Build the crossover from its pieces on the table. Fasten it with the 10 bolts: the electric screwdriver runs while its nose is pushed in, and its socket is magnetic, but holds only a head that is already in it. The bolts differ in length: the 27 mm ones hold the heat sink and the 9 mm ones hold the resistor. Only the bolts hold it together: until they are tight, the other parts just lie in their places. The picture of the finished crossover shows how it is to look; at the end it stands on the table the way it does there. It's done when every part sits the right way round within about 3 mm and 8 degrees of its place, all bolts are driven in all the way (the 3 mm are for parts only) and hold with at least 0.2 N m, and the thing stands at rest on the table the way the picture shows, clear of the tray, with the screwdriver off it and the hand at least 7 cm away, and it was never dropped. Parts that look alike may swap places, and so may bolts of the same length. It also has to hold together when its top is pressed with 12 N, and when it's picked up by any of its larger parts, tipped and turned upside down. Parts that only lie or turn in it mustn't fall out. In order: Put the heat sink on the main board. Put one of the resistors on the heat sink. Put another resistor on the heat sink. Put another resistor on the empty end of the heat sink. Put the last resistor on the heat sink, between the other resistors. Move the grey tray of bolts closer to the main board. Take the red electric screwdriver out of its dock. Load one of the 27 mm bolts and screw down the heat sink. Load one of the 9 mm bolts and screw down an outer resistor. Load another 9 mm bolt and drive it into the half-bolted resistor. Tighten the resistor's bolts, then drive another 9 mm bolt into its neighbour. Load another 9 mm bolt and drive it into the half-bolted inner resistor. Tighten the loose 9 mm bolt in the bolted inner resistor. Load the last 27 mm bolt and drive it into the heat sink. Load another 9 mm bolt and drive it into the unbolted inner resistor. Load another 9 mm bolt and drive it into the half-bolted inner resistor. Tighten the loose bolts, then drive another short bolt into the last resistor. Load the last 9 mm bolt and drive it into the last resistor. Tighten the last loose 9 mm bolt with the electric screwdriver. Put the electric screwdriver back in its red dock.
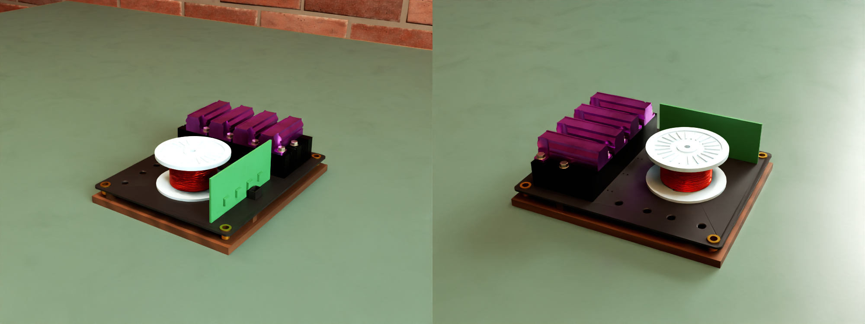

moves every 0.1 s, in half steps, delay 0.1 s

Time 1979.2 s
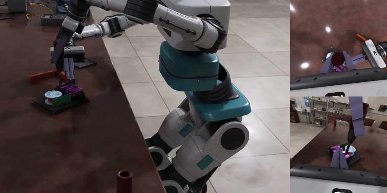C525 R436672650521538410403499477002e469657773 L424650649459591500504502600037e497587588

R499508502
hold
hold
hold
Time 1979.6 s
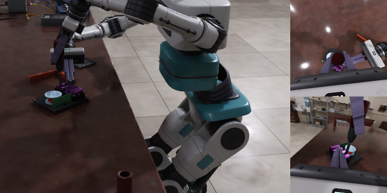C525 R436673650521538410403499477002e469657773 L424650649459591500504502600037e497587588

hold
hold
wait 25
L500496500
L501488498
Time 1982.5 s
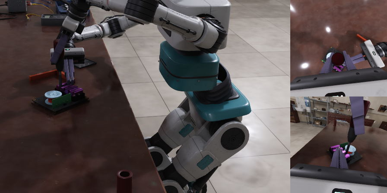C525 R436673650521538410403499477002e469657773 L424650649459591500504502600037e497587588

L501466498e507482504
L503444499
R497502505 L516434513500510500500
R496496511 L531430531500522500500
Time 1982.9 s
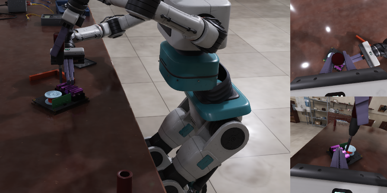C525 R436673650521538410403499477002e469657773 L424642649460591500505502600037e498584589

R495484525502498501500 L545436547498530499500
R500472537498492499500 L555452562499534497500
R517488544496472498500 L562470570500538500500e508484507
R538512546493450496500 L563484571502538501500
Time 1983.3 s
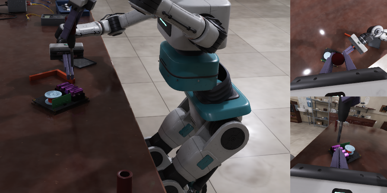C525 R436670657526538411404499472002e469656776 L435630660461592509528502596037e501579589

R549520543489446494500 L549508557502530501500
R549522540489456494500 L529532534500522500500
R537520532493470496500 L514536517500512500500
R523514520496484498500 L504526505
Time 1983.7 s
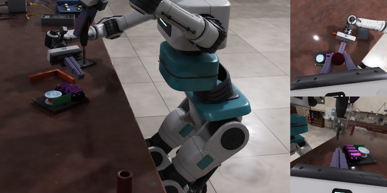C525 R446674667556530423419499441002e467657768 L444633671463591517548502588037e500579590

R511506509500492500500 L500514500
hold
hold
hold
